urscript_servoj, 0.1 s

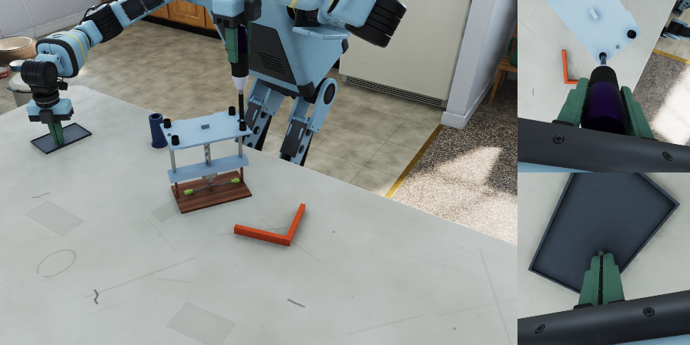R joints 93 27 -70 57 67 -86 -18, 636 -269 16, 0 0 -100, -70 72 0, 2. L joints 132 55 -73 103 106 -115 -26, 459 306 373, 0 -2 -100, -98 -19 0, 37. Torso joints 404. Base. Camera 1160 980 762, -61 -54 -58, -66 75 -1
servoj([1.6204, 0.4777, -1.2139, 0.9930, 1.1750, -1.4932, -0.3088]) # right
rq_move(251) # right
servoj([2.3016, 0.9601, -1.2766, 1.7898, 1.8578, -2.0113, -0.4543]) # left
rq_move(170) # left
set_torso([0.404])
set_base([0.000, 0.000, 0.0000])

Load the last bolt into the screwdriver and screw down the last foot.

servoj([1.6424, 0.4861, -1.2132, 1.0174, 1.1847, -1.5303, -0.3210]) # right
rq_move(255) # right
servoj([2.4028, 0.9033, -1.3962, 1.7738, 1.9104, -1.9507, -0.3891]) # left
rq_move(253) # left
set_base([0.000, 0.000, 0.0001])
